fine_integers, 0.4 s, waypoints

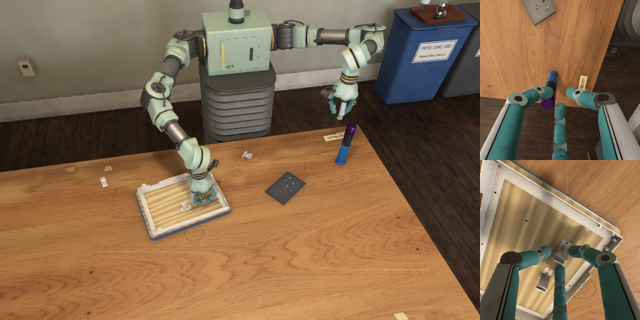R 607 -239 50, -8 2 -100, 97 22 -7, 33, tips 0 -25 146, 21 12 146, -21 12 146. L 466 320 261, 0 0 -100, -78 -62 0, 24, tips 0 20 147, 18 -10 146, -17 -10 146. Base. Camera 1466 -283 1165, -67 15 -73, 20 98 2
60744,-23868,5004,-19134,-23900,489,3272,0,-2450,14645,2120,1233,14623,-2097,1176,14595,46606,32041,26093,-28300,13619,80,2418,0,2036,14683,1757,-1038,14645,-1695,-964,14639,0,0,0

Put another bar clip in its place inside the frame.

60793,-23946,10477,-19139,-23899,496,3248,0,-2398,14643,2134,1234,14618,-2103,1192,14590,46608,32032,26094,-28291,13620,54,2433,0,1963,14628,1694,-971,14658,-1643,-949,14638,0,-1,3
